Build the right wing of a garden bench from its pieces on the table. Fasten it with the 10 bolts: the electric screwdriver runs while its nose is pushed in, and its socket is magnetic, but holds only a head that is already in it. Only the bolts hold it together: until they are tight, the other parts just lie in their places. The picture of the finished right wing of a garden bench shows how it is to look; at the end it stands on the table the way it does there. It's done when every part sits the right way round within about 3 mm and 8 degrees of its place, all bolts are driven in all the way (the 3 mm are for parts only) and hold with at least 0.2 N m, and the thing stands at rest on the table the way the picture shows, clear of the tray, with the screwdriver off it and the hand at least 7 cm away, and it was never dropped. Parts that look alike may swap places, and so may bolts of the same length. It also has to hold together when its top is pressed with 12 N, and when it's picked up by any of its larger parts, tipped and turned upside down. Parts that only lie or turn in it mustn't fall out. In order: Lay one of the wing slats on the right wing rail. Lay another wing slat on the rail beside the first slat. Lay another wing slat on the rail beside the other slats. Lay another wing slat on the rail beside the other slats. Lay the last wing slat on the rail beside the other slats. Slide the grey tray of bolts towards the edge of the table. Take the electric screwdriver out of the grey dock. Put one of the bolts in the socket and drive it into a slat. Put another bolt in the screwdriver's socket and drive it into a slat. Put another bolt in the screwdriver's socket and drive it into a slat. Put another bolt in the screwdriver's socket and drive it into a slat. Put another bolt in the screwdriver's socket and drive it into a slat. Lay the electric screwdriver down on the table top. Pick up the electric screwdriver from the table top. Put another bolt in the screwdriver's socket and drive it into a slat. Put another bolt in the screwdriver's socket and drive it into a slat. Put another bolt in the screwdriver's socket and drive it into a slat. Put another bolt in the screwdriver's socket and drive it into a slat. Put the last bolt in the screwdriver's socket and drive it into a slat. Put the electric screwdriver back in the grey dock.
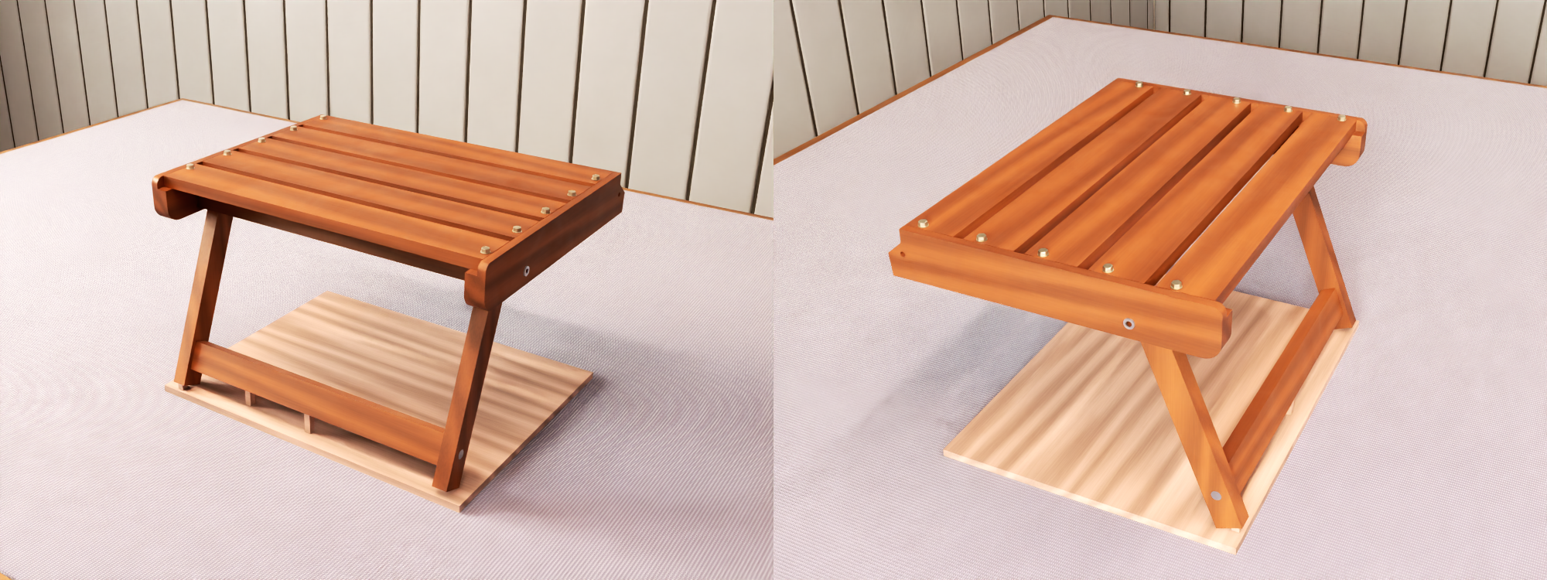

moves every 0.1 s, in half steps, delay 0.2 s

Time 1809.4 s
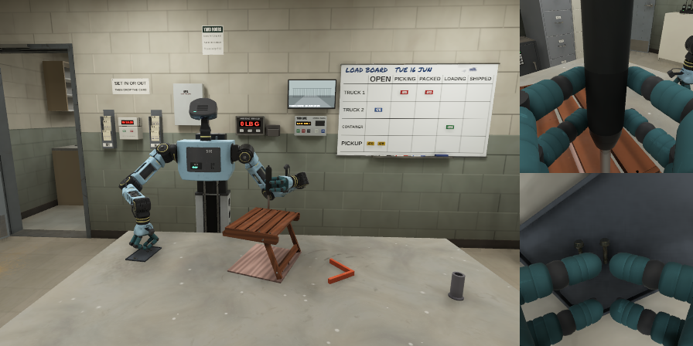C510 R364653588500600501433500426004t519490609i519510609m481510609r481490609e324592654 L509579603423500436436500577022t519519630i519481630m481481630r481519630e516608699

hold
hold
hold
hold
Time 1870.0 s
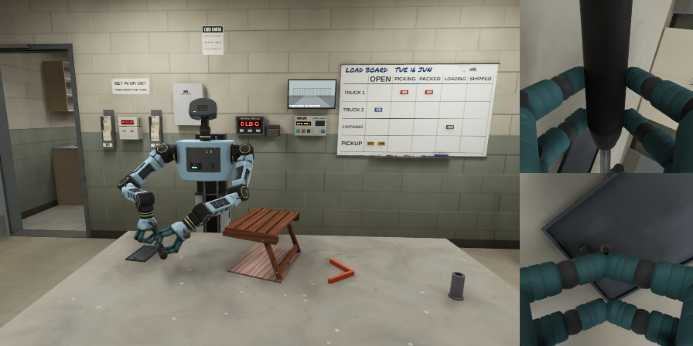C510 R367646594501600499427500431000t519496609i519505609m481505608r481494608e321592657 L394635553428558463448418474021t519519630i519481630m481481630r481519630e471602642

R511476532502536499500 L479510548
R512482523502530499500 L485506532
R512488512503522501500t500503498i500496497m500495497r500505497 L491502521
R512492502t500502499i500497498m500496498r500504498
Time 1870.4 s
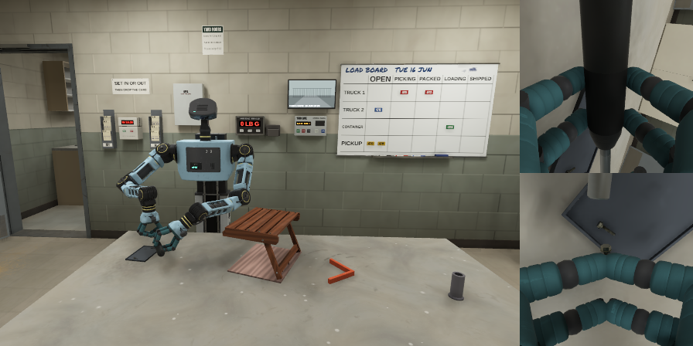C510 R368641599501600500414500448000t519496609i519504609m481505608r481494608e319592659 L389638563427557462448418475021t519519630i519481630m481481630r481519630e472606648

R509494496500506500500
hold
Ri500497497
Rm500496497
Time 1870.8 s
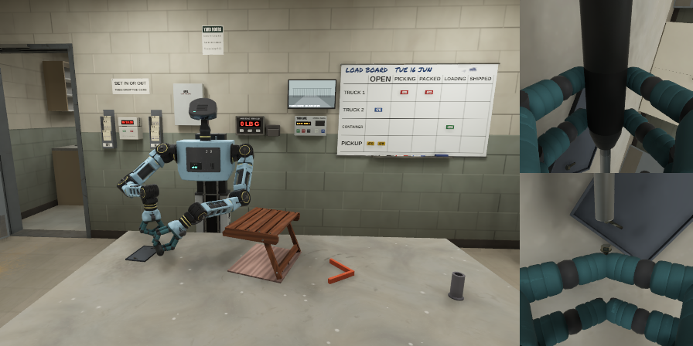C510 R370640600500600501411501455000t519496609i519505609m481506609r481494609e320593658 L388638565427557463448418475021t519519630i519481630m481481630r481519630e472607649

Lr499465480
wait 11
Ri500496497
hold
hold
Lr499465480
